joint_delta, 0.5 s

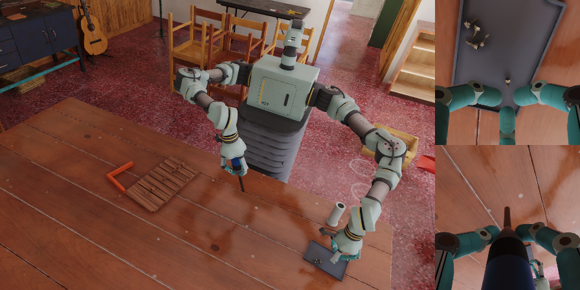R joints 103 18 -96 83 -93 89 91, 525 12 222, -7 30 -95, -57 77 29, 21, tips 0 -18 146, 17 9 146, -17 8 146. L joints 91 52 -115 67 -102 81 -151, 553 456 27, 0 0 -100, -78 -63 0, 14, tips 0 15 133, 13 -8 132, -13 -8 132. Torso joints 309. Base. Camera 1289 244 997, -71 -30 -64, -45 89 8

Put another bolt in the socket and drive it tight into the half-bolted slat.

R501500500499500501499485t498518490i471487480m529486480 L459492510481505462523499t500500500i500501501m500500500 B500500500
